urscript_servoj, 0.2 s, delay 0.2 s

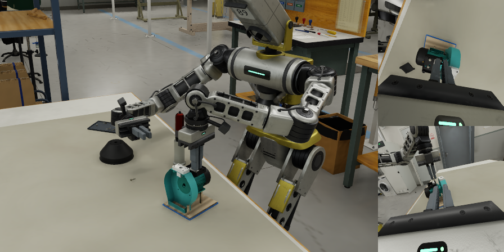R joints 38 36 -34 78 136 -62 96, 528 -107 173, 17 99 3, 99 -17 0, 10. L joints 80 24 -69 79 78 -105 150, 515 121 150, 0 0 -100, 99 14 0, 6. Torso joints 337. Base. Camera 1278 920 724, -62 -68 -38, -74 67 1
servoj([0.6678, 0.6350, -0.5936, 1.3600, 2.3786, -1.0746, 1.6800]) # right
rq_move(231) # right
servoj([1.4015, 0.4225, -1.2068, 1.3776, 1.3581, -1.8282, 2.6104]) # left
rq_move(241) # left
set_torso([0.337])
set_base([0.000, 0.000, 0.0000])

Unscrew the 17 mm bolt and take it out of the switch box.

servoj([1.4129, 0.4202, -1.2004, 1.3749, 1.3649, -1.8414, 2.6110]) # left
rq_move(242) # left
